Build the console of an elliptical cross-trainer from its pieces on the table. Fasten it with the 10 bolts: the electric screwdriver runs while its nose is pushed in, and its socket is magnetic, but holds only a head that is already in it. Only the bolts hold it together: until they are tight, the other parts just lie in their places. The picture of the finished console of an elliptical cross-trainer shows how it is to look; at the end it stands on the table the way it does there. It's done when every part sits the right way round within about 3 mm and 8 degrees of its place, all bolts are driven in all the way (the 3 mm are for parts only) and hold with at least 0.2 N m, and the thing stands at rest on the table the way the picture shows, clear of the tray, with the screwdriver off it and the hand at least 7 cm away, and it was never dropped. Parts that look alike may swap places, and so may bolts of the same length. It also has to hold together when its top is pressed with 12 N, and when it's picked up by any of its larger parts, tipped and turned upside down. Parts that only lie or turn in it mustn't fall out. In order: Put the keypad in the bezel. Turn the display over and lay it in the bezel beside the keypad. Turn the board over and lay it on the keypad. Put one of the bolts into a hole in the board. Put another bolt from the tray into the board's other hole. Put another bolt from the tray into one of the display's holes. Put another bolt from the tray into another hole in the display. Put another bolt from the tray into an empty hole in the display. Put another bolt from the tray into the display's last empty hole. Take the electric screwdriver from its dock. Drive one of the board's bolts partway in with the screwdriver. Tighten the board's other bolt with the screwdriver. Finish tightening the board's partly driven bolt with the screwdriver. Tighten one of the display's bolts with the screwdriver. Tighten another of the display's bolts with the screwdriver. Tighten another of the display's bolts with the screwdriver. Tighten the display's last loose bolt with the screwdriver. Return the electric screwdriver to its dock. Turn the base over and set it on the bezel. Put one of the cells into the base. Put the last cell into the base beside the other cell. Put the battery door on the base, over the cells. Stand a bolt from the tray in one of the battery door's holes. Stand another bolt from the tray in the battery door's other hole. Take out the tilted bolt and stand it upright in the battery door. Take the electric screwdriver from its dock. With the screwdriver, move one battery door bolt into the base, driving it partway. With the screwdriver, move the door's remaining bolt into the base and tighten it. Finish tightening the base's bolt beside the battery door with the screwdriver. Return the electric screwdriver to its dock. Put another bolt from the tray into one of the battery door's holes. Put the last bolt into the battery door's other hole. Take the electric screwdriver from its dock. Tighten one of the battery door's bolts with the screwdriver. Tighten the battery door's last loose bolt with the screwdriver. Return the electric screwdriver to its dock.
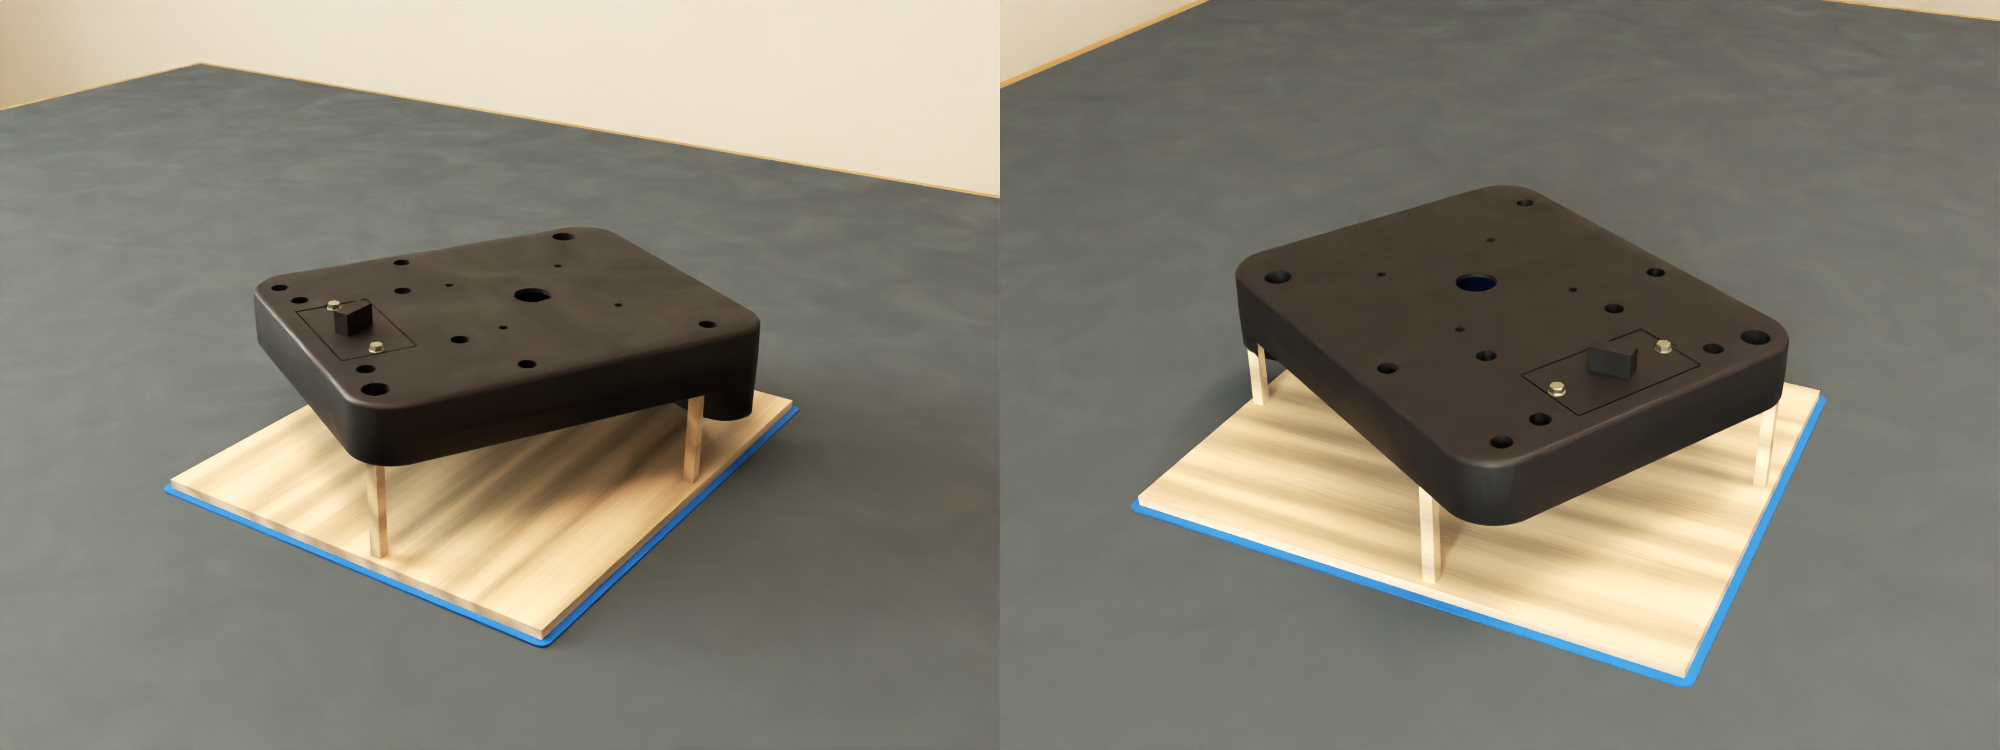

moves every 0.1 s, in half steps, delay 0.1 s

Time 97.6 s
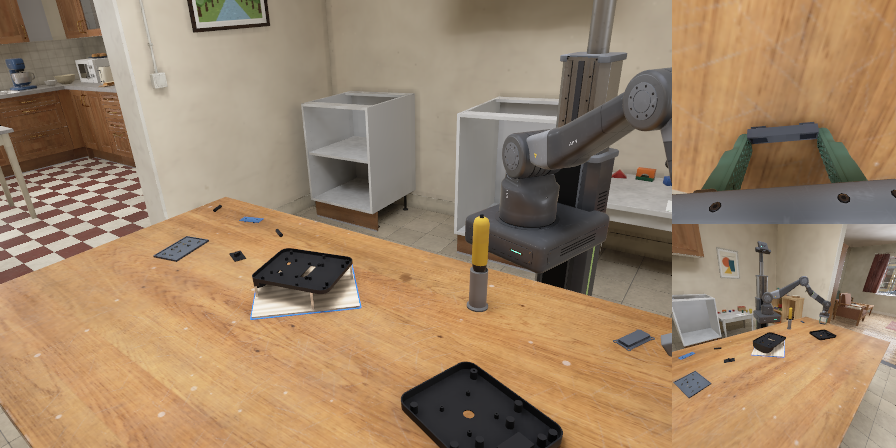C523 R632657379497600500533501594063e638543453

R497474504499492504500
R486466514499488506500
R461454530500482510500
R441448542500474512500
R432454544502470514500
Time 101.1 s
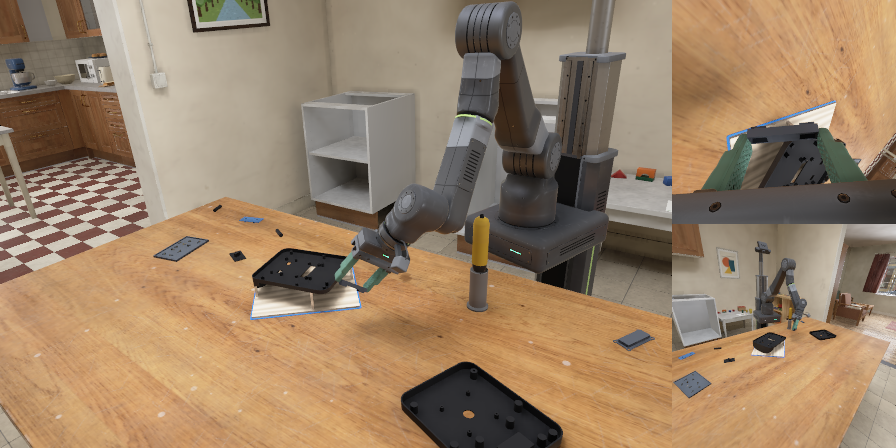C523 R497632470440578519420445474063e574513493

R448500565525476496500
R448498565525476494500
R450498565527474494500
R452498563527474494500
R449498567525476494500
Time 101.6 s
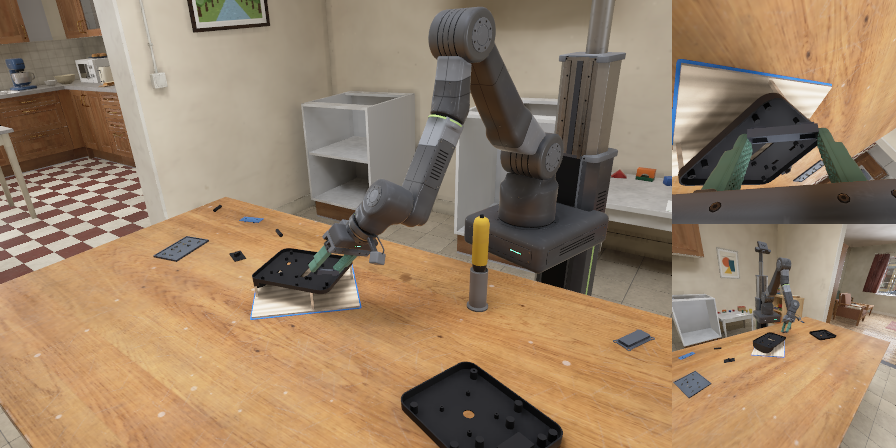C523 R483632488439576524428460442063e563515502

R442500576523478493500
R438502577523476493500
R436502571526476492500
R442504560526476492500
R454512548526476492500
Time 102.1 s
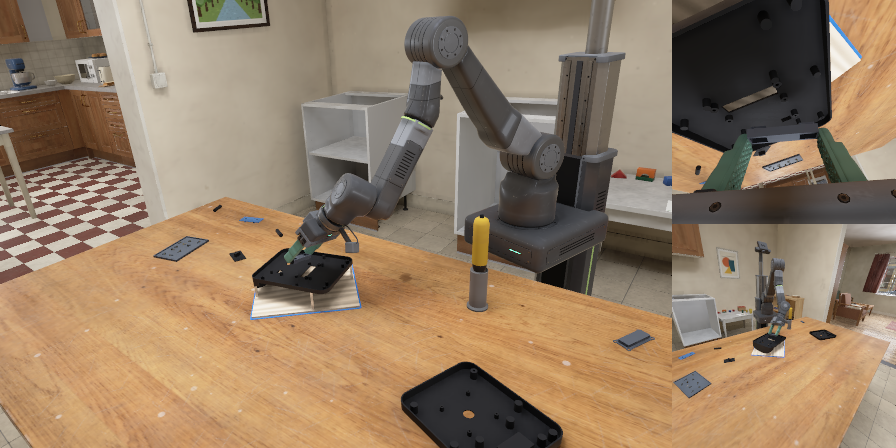C523 R465633508439574528442482420063e553517513

R462518539524478491500
R467522531519482493500
R474522522513488496500
R488520510507494497500
R497512504
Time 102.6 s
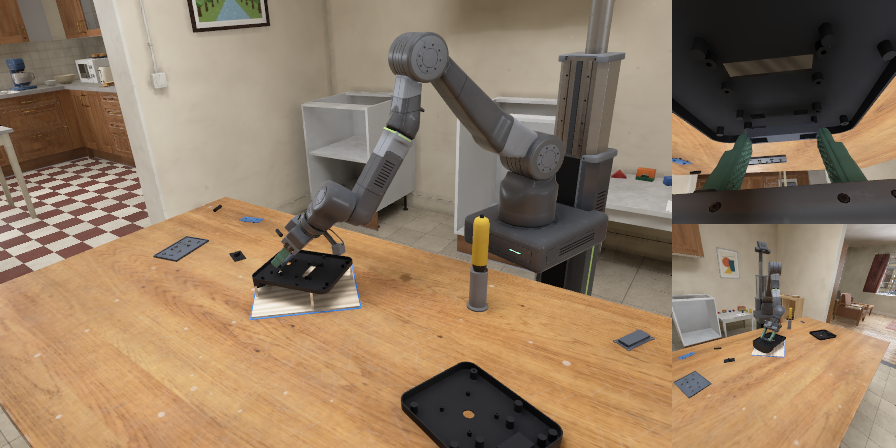C523 R456639516439573530456501410063e544524518

R502504500
hold
hold
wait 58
R500502502498500500500
R497506508
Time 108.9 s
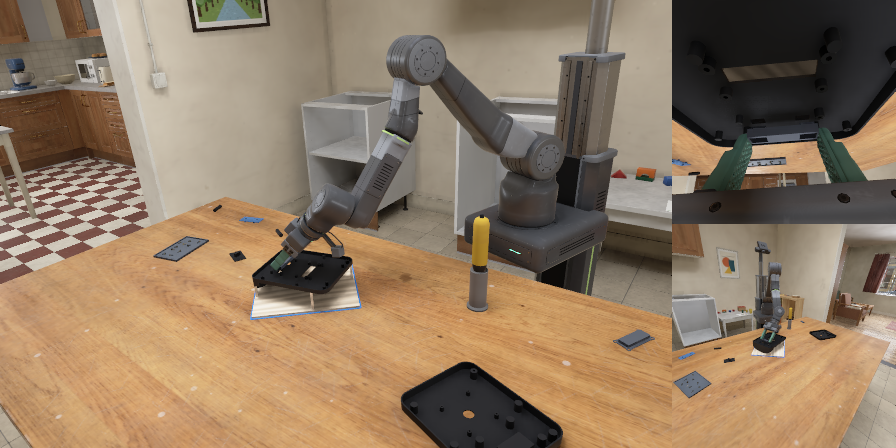C523 R455640517439573530456501410063e543526517

R497510510498498500500
R499508506496498497500
R502504502
hold
hold
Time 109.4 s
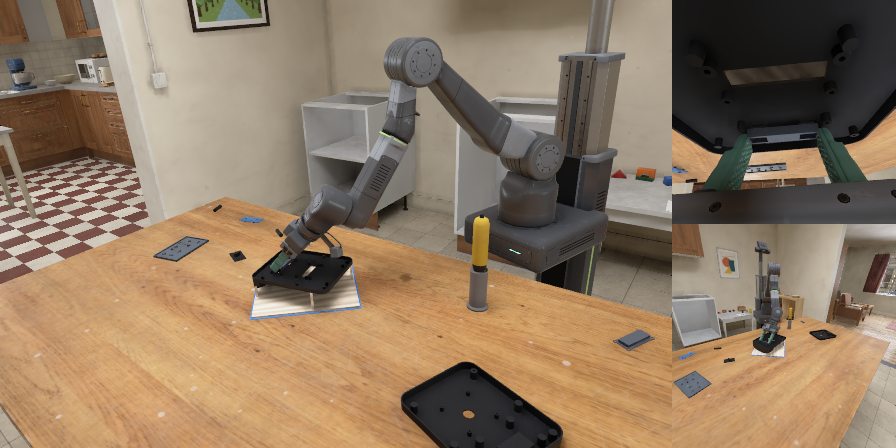C523 R455643518440575528457500410063e542527519

hold
hold
hold
hold
hold
hold
hold
hold
hold
hold
hold
hold
R502500500
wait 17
R500498500
hold
hold
hold
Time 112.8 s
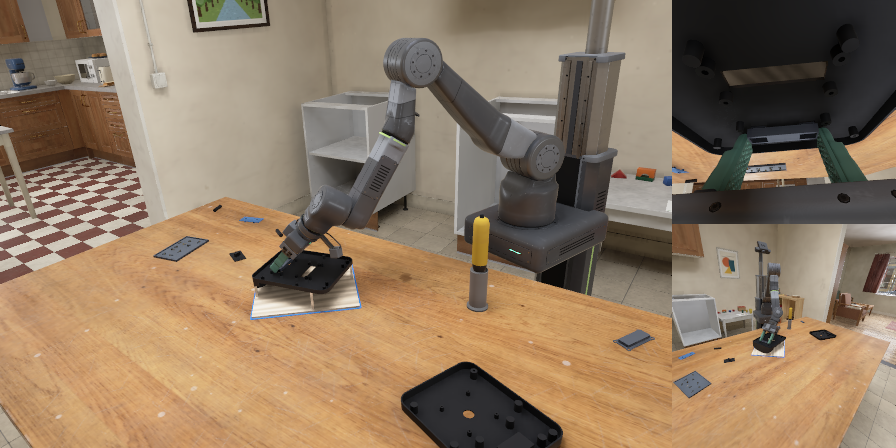C523 R454643518440575528457500410063e541527519

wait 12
R500498500
hold
R504500501
hold
R504500503
R502500502
hold
hold
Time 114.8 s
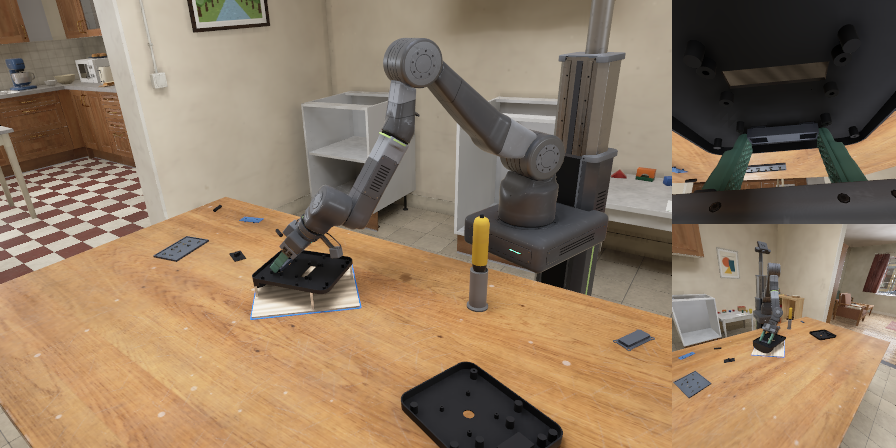C523 R454643518440575528457500410063e541527519

R502502498
hold
hold
R502502500
R502504500
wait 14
R502500500
R502498500
hold
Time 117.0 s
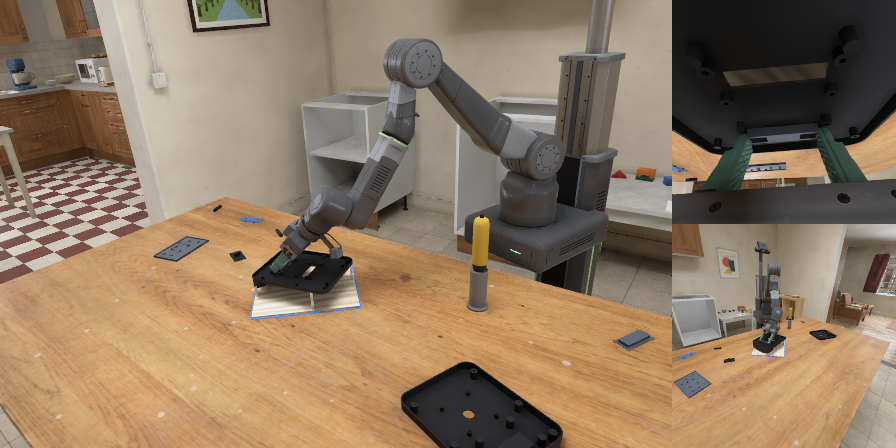C523 R454643518440575529457500410063e541527519

R504500501
hold
R502500502
R502500500
hold
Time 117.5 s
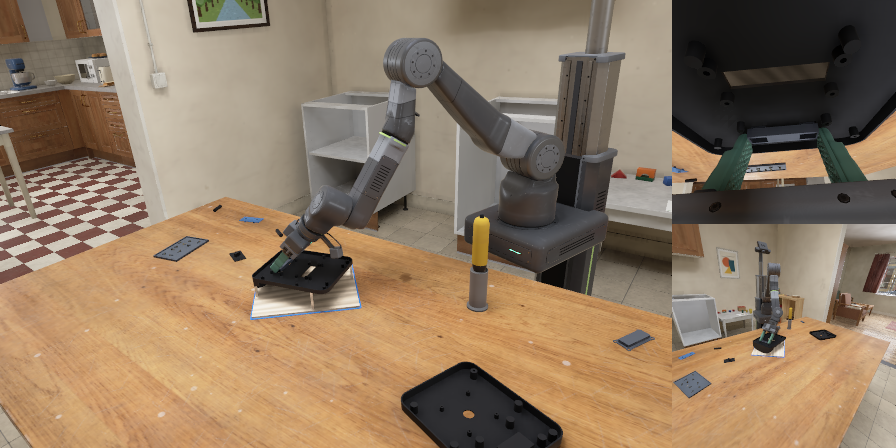C523 R454643518440575528457500410063e541527519

R502502498
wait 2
R502502500
hold
R500504502
hold
R502508500
hold
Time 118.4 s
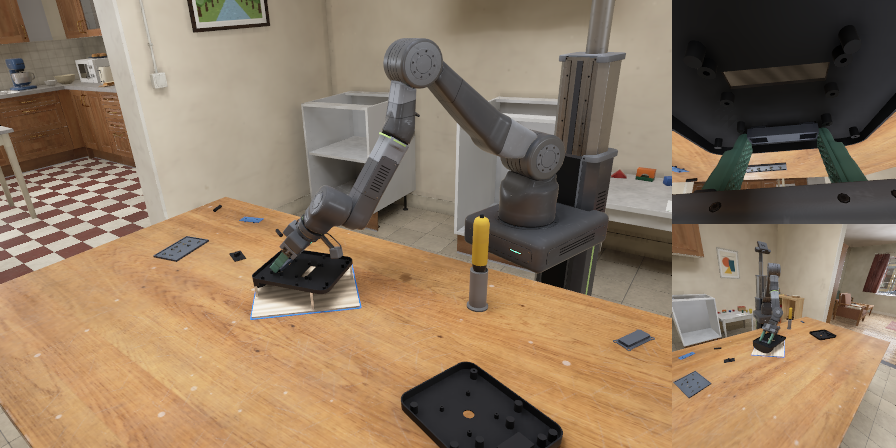C523 R454643518440575529457500410063e541527519

hold
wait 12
R502504500
R502502500
R500502502
hold
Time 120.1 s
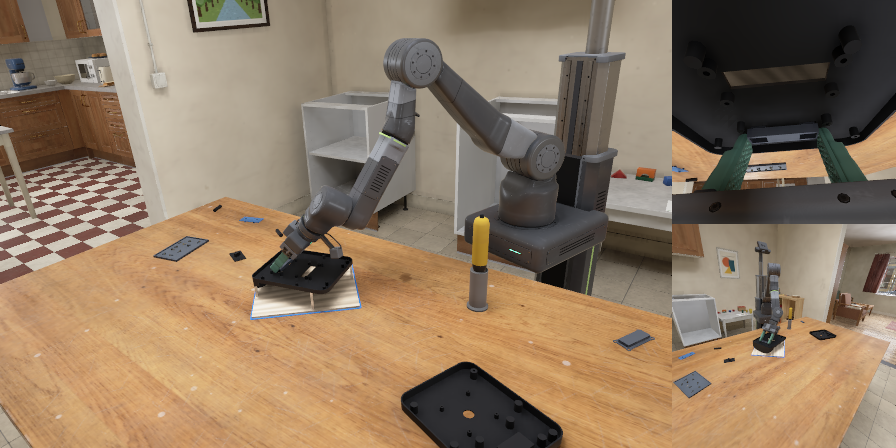C523 R454643518440575529457500410063e541527519

R498502500
hold
R500502498
R502502498
hold
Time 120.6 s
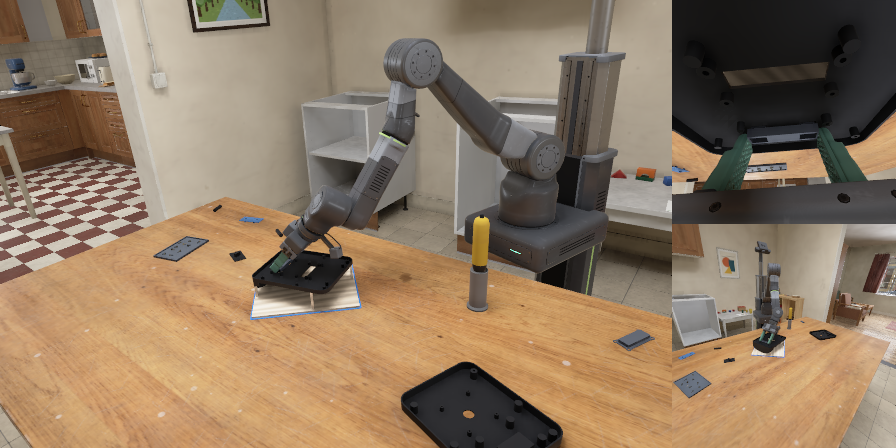C523 R454643518440575529457500410063e541527519

hold
R500504500
hold
hold
R500504498
R502506498
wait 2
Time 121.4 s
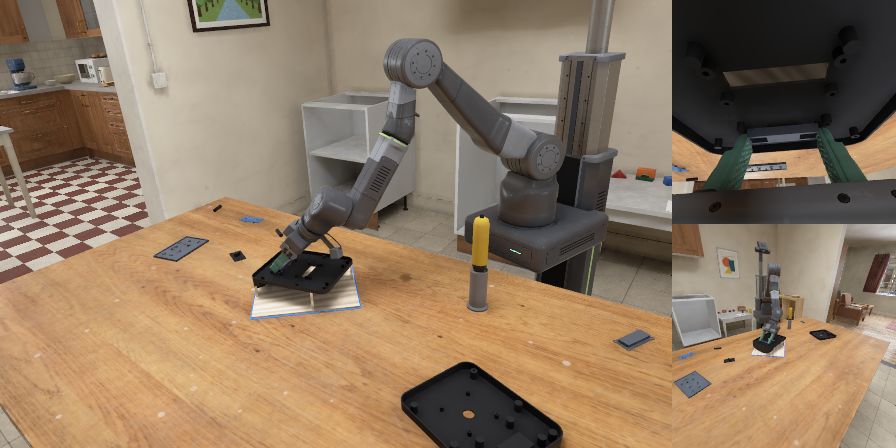C523 R454643518440574529457500410063e541527519

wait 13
R502504498
R502502498
hold
R503502496
hold
R504504499
hold
R502504500
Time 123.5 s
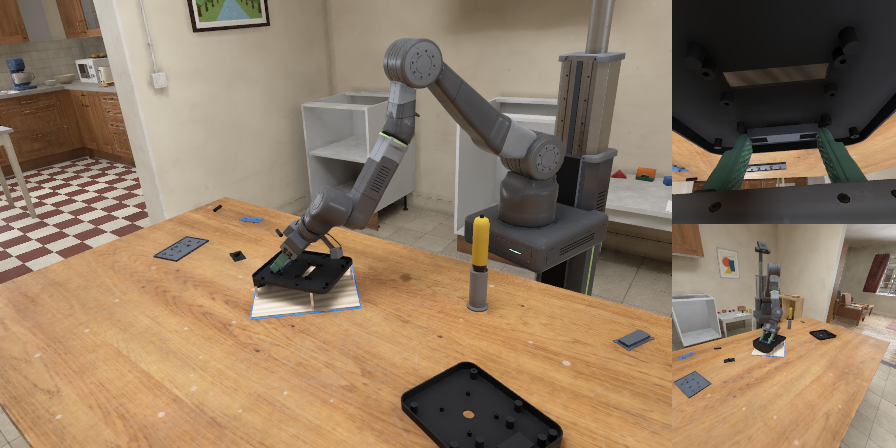C523 R454643518440574529457500410063e541527519

hold
R500502498
hold
R502502498
hold
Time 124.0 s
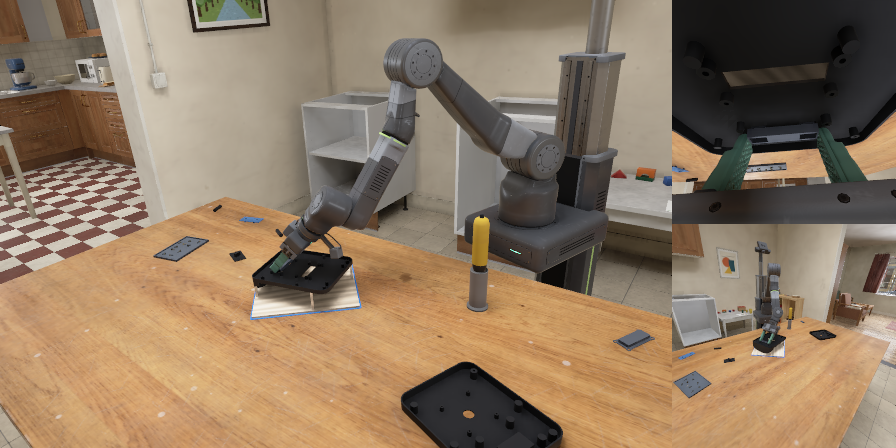C523 R454643518440575529457500410063e541527519

hold
R502504500
R502506500
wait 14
R502502500
hold
hold
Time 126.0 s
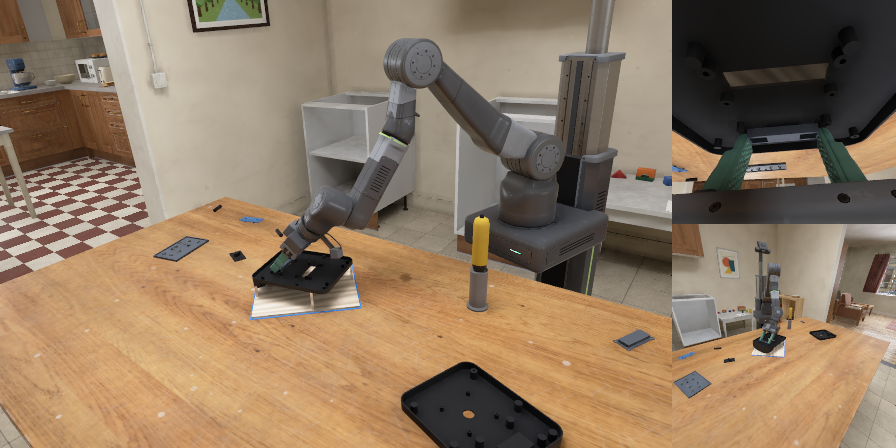C523 R454643518440575529457500410063e541527519

R502500502
hold
R500500502
R500502500
R502502500
hold
R504502503
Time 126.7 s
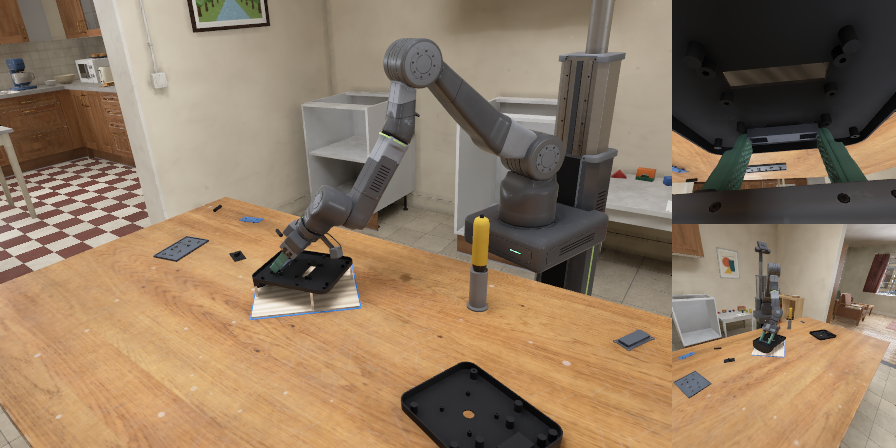C523 R454643518440575529457500410063e541527519

hold
R502502502
hold
R500504502
hold
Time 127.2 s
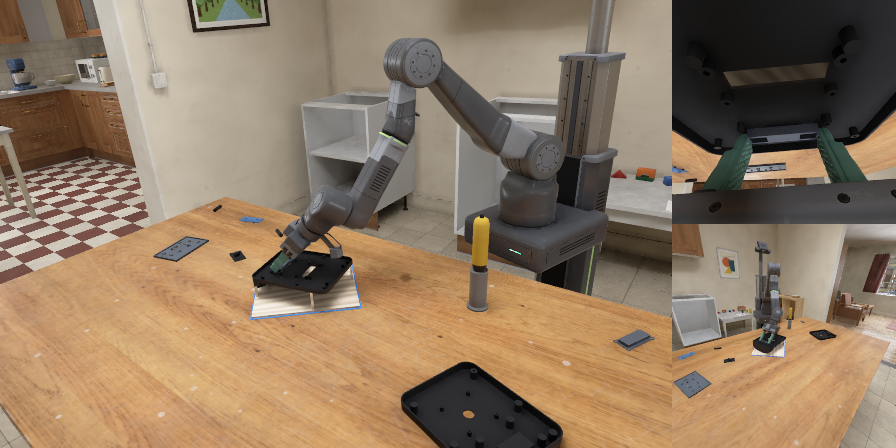C523 R454643518440575528457500410063e541527519

R502506502
hold
hold
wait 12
R502500502
R500496502
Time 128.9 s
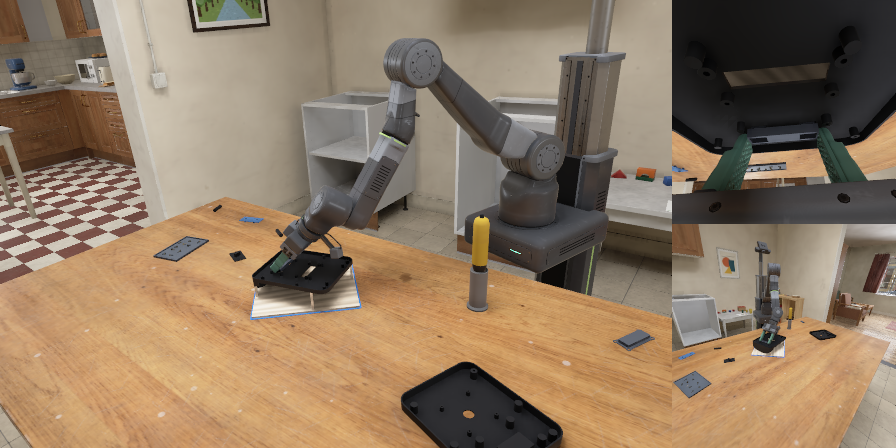C523 R454643518440575529457500410063e541527519

R502492502
R502488500
hold
hold
hold
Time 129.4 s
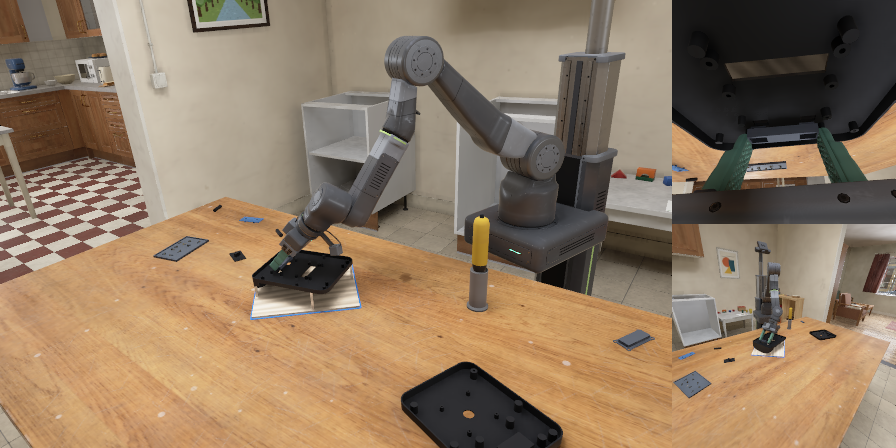C523 R454642518440575528457500410063e542526519

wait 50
R502500500
R502502498
R503504496
hold
hold
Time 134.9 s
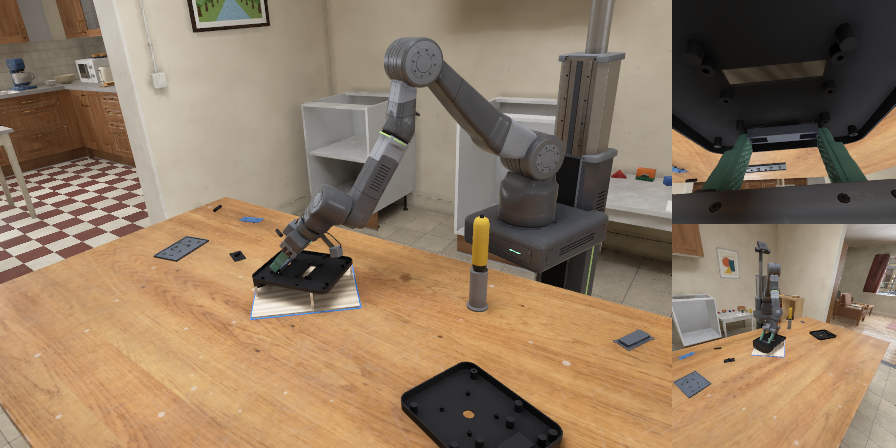C523 R454643518440575528457500410063e542527519

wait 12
R502500500
R500502500
R502502498
hold
R504500501
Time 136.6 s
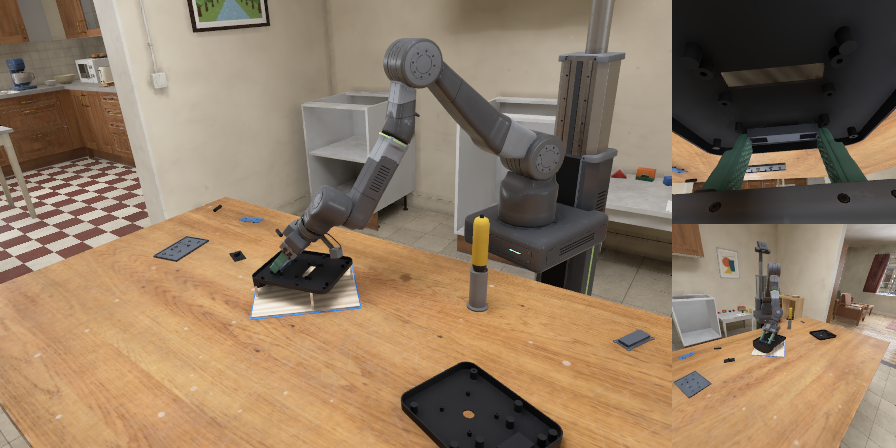C523 R454643518440575528457500410063e541527519

R502498502
hold
R500498500
hold
hold
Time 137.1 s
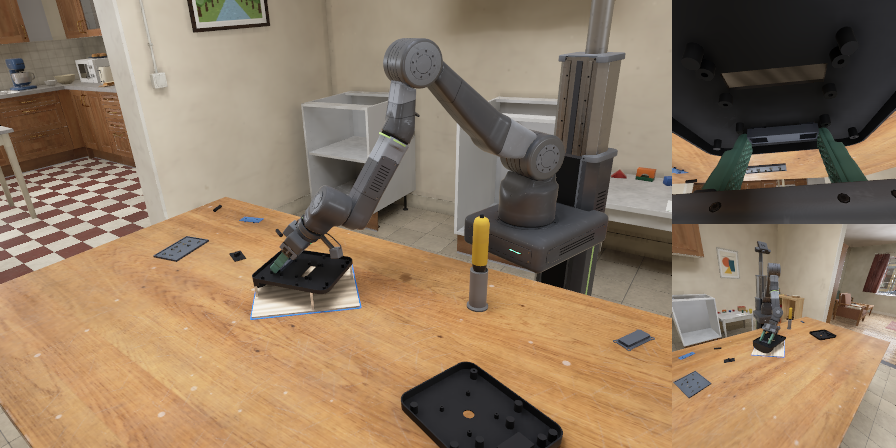C523 R454643518440575528457500410063e541527519

hold
hold
hold
R502500498
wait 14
R500500500
R500502500
hold
hold
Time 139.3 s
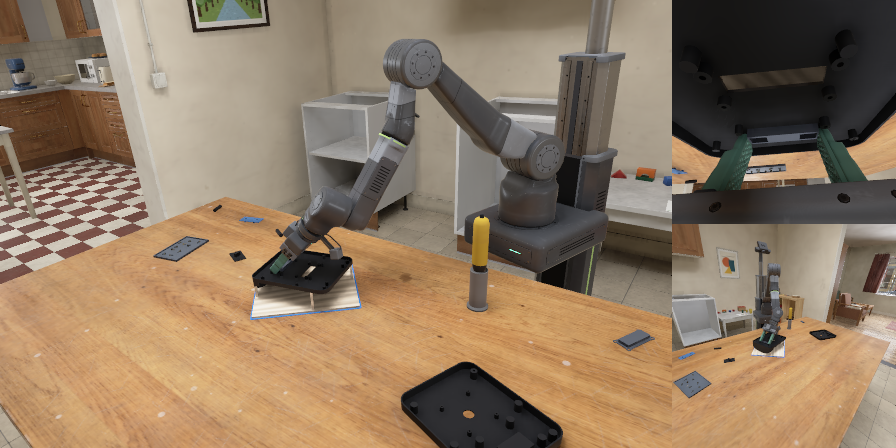C523 R454644518440575528457500410063e541527519

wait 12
R502500498500500500514
R502500498500500500508
hold
hold
hold
hold
hold
hold
hold
hold
hold
hold
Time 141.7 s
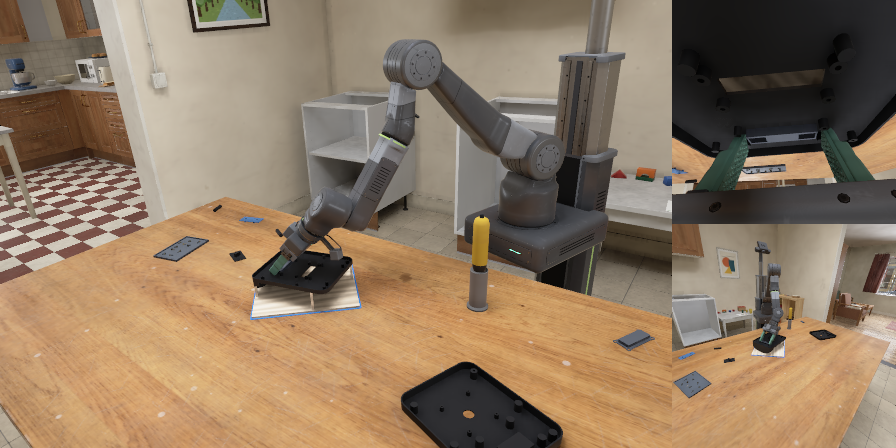C523 R454644517440575529457500410071e541528518

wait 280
R500494502
R502488502
R502482500
R502480500
R502472500
R502462502
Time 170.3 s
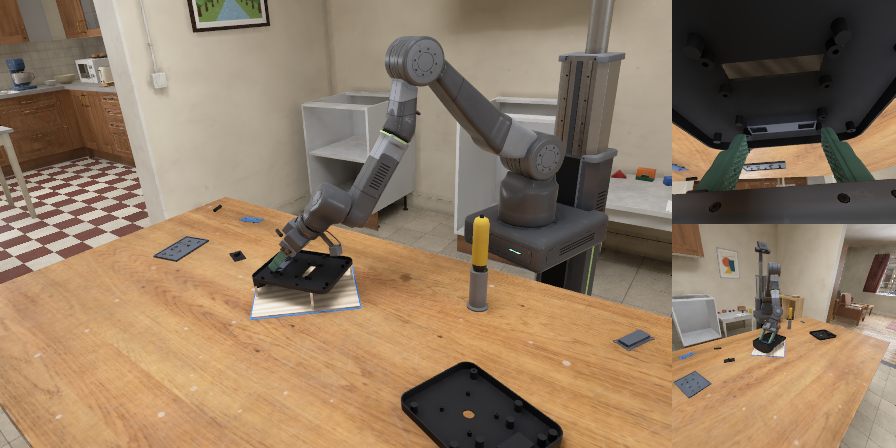C523 R454641518440575529457500410071e542526519

R502456502
R502456500
R500464498
R500476498
R502488500
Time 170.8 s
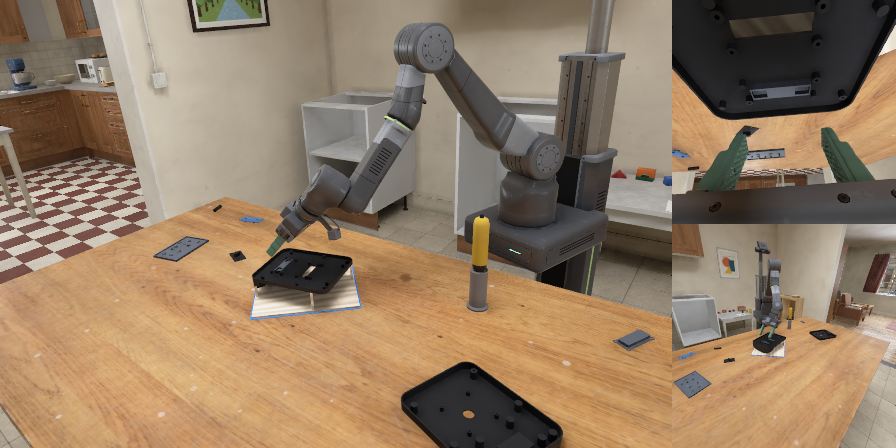C523 R454630518440575528457500410071e548520519

R502494500
hold
hold
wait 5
B498505500
B494518500
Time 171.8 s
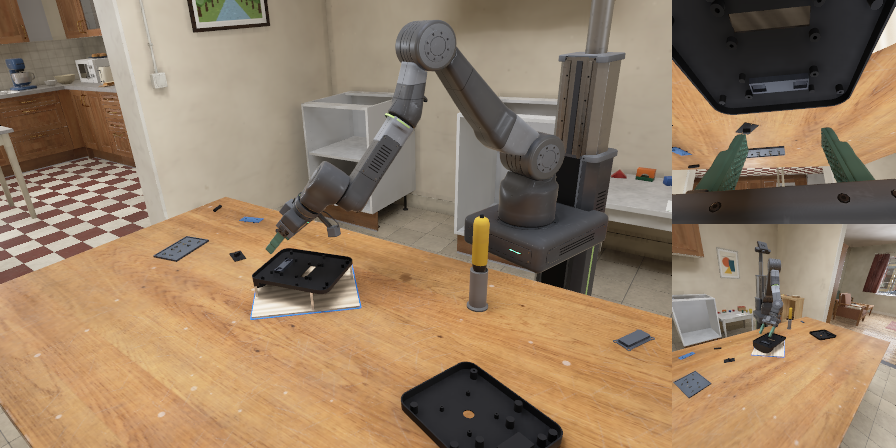C523 R454629518440575529457500410071e548519519

R504496499 B490532500
B487541500
B486541500
B489533500
B494518500
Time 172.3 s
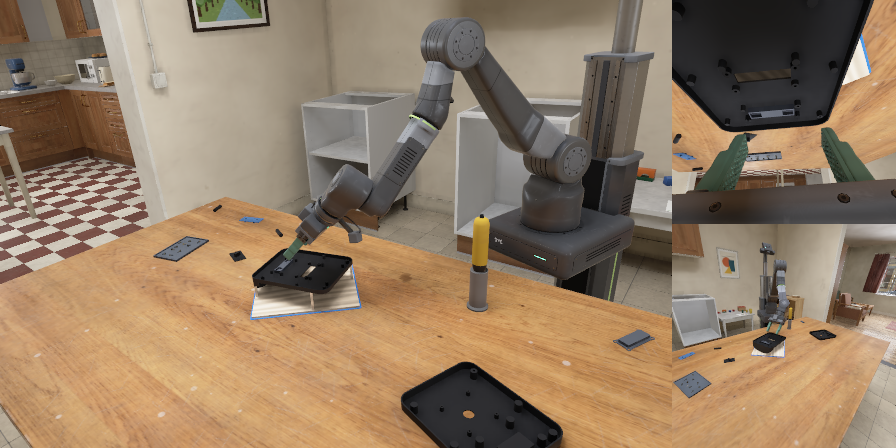C523 R468629506440575529457500410071e562519508

hold
hold
hold
hold
hold
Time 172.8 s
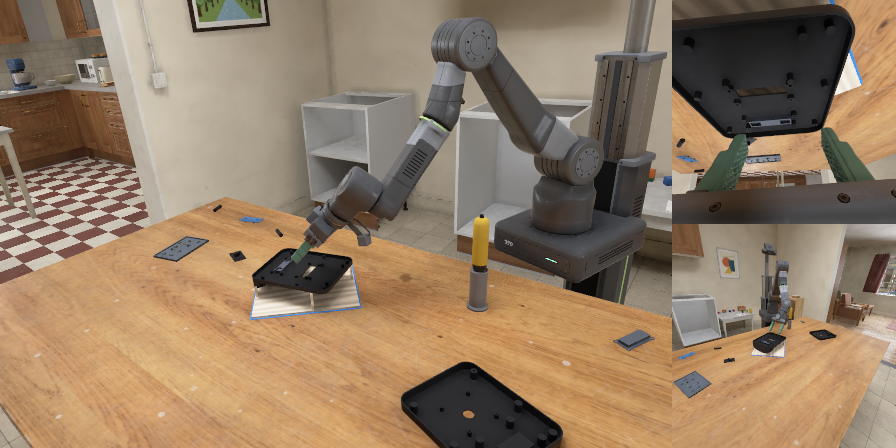C523 R471629504440575529457500410071e566519505

hold
hold
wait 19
R502492500
R502484498500500500508
R506476499500502500500
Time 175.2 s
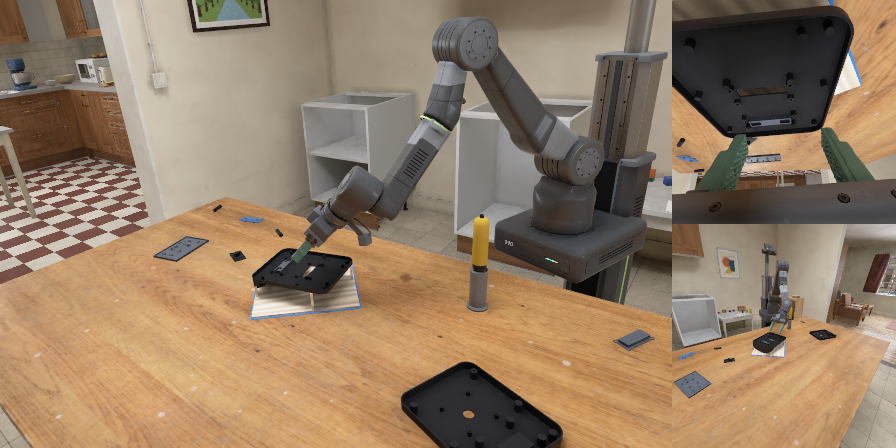C523 R471629503440575529457500410071e566519505

R510474498498506500500
R538482488496508499500
R570492476496512499500
R588500465496514499500
R590504455494516499500
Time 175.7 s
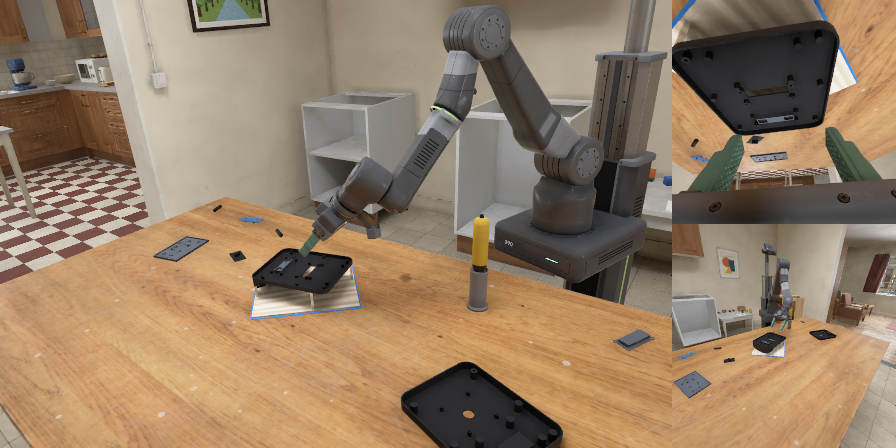C523 R480624500442576530451498413079e572513503

R587504447496516497500
R582500442498514498500
R582500440498512498500
R582500438498514498500
R582500438498514498500
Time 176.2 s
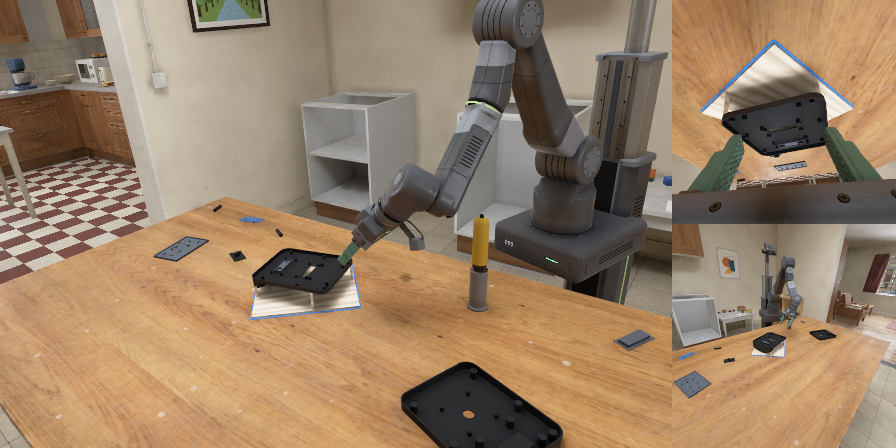C523 R503625486448578535440496420079e584509493

R581502436498514498500
R580502437500514498500
R580500439500514498500
R581500444502514498500
R583500448502514498500
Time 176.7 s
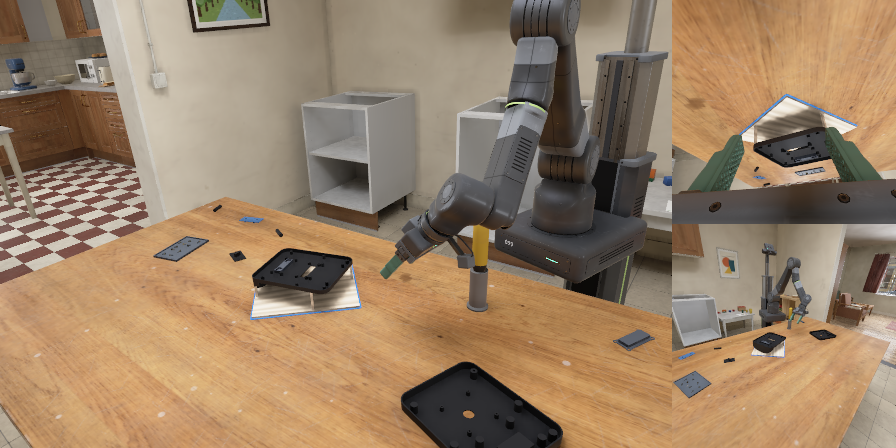C523 R526625468454578542430497429079e597509481

R584502454502514498500
R585502458504512499500
R590506465506512499500
R595512474506514499500
R598512483506512501500
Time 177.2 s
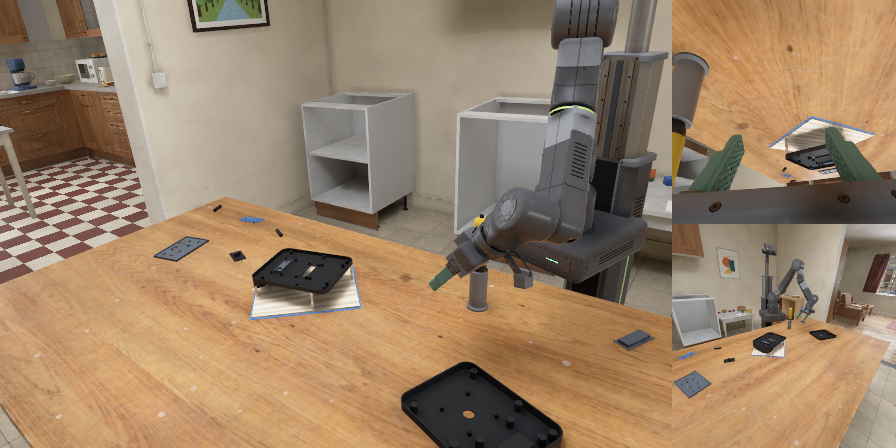C523 R550626455460577550422500438079e609510471

R599508491506510501500
R599508491508510501500
R595508486508512501500
R597508487508512501500
R599508491510510502500
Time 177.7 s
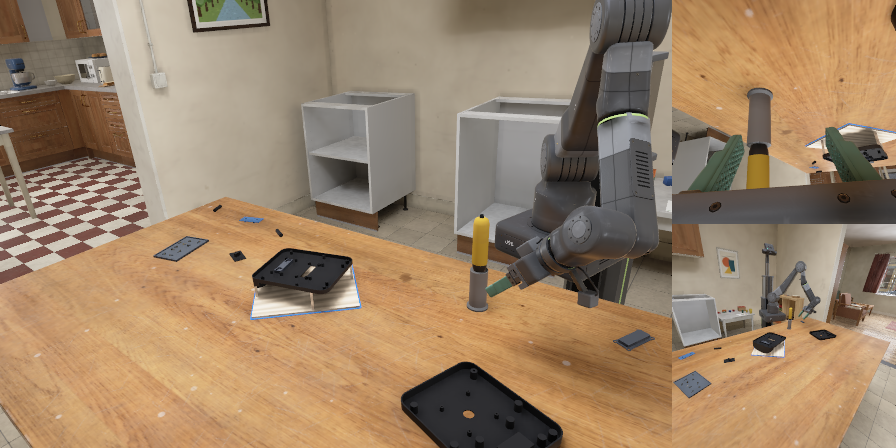C523 R577629451464572559415502447079e624512463

R598506493512508504500
R598504493512508504500
R600506493510508503500
R600510493509508505500
R599514489511506506500
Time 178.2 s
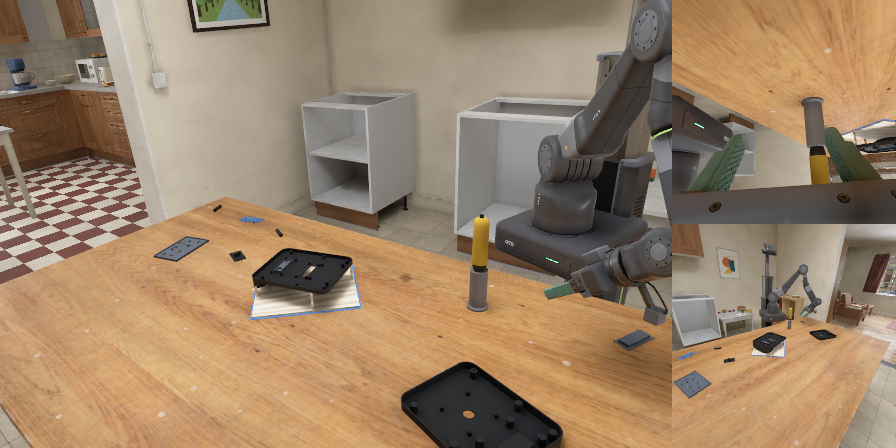C523 R605631448467564569411504454079e640517456

R597520487513506506500
R592530484513506508500
R584542483513504508500
R565546484513504508500
R545546487511504506500
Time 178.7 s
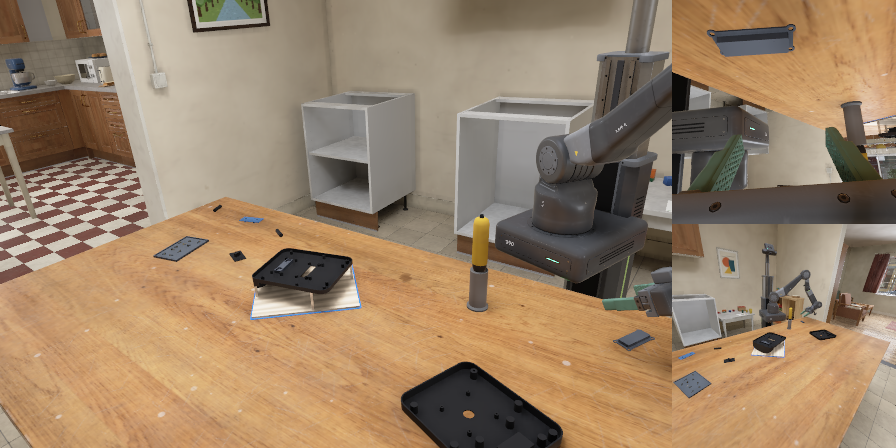C523 R632638444465553578409502458079e658530448

R526536490506502503500
R513522494502500502500
R504510499
R502504500
hold
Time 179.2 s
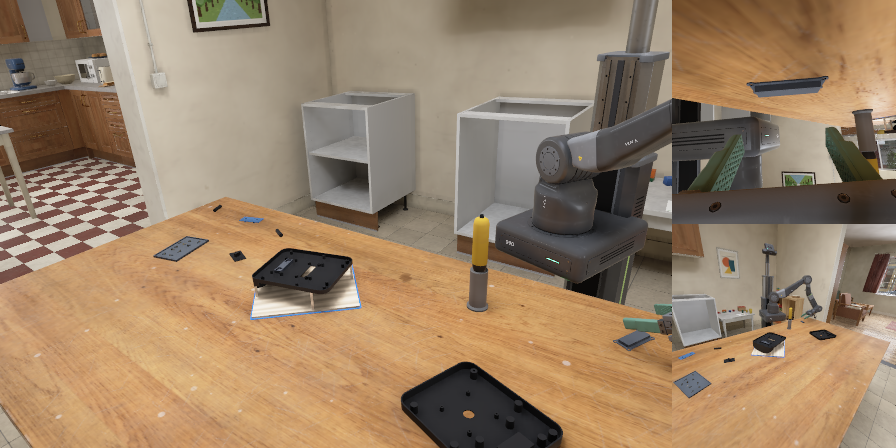C523 R639646442464546581409501459079e664540442

hold
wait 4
R498498502502500500500
hold
R500500502
hold
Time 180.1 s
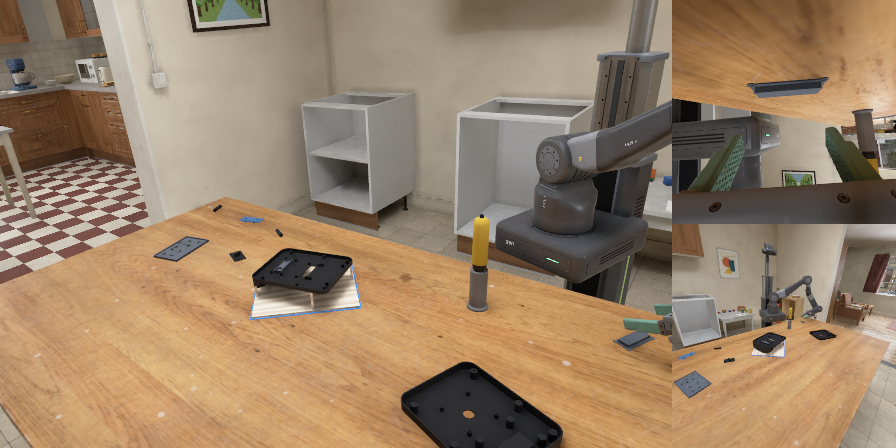C523 R639646441464546581409501459079e664541442

hold
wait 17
R496512501
R490532498498500500500
R488540498
R492536499
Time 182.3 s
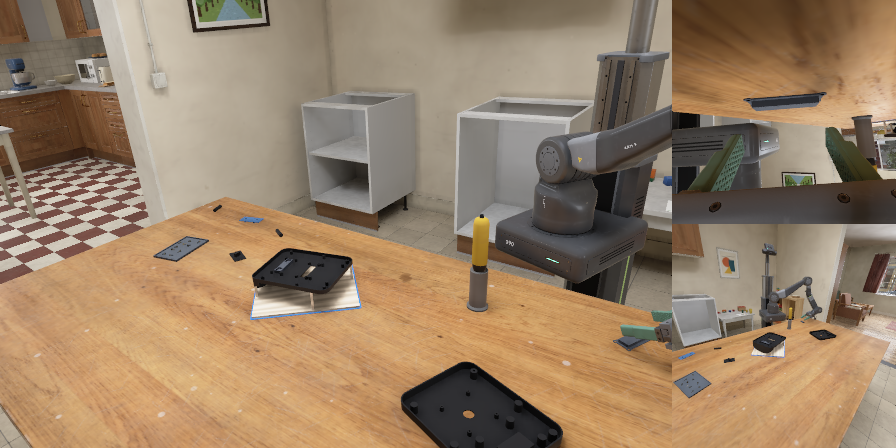C523 R638651441465546581409501459079e664543441

R496528499
R496520501
R498510502
hold
hold
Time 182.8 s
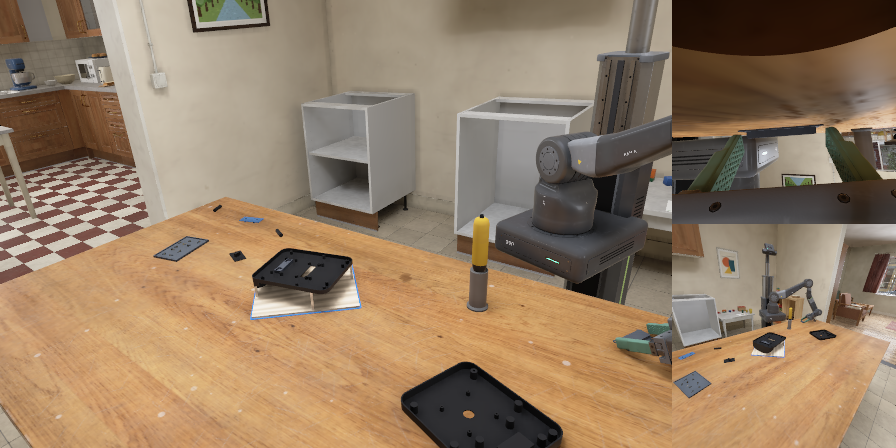C523 R637657441465546581409501459079e663549438

R500500500498500500496
hold
R500498502
R500498502500500500496
hold
R500500502500500500496
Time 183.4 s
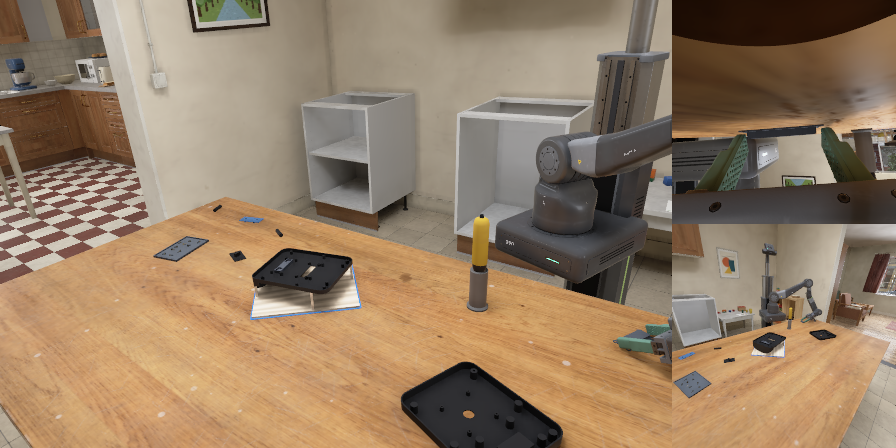C523 R637657441465547581409501459071e663549438

hold
R500498502500500500496
hold
R500498502500500500496
hold
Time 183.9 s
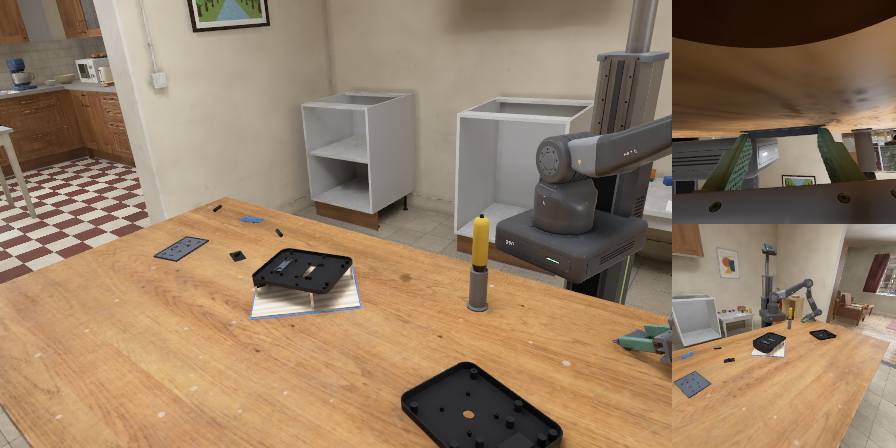C523 R637657441465547581409501459063e663549438

hold
hold
hold
hold
R498500502500500500506
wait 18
R500496500498500500500
R496490499494500497500
R490484498489498494500
R481478495481494489500
